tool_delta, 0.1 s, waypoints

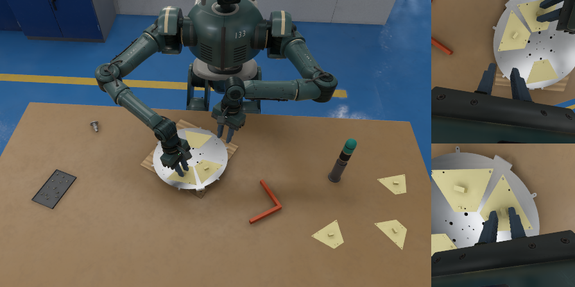R -122 1110 718, 22 96 -15, -52 -1 -85, 21. L 32 997 790, -14 97 -19, -80 0 60, 29. Base. Camera 1173, 0 80 61, 100 0 0

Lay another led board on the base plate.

R497505478500500500500 L520513501499503501500 B500499500
